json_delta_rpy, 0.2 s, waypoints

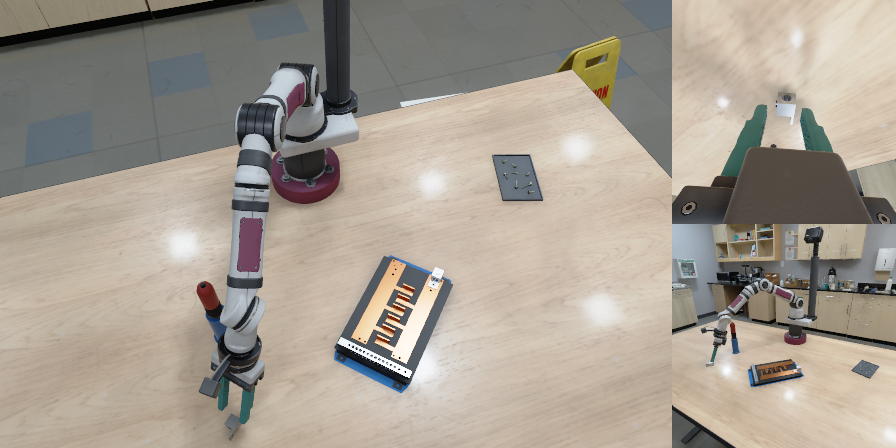R 526 -269 45, 26 -28 -92, 73 69 0, 36. Camera 839 -153 972, -57 15 -81, 29 96 -2

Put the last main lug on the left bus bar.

{"arm": {"position": {"x": 2.9, "y": -1.2, "z": -8.0}, "rotation": {"roll": 0.0, "pitch": 0.0, "yaw": 0.5}}}
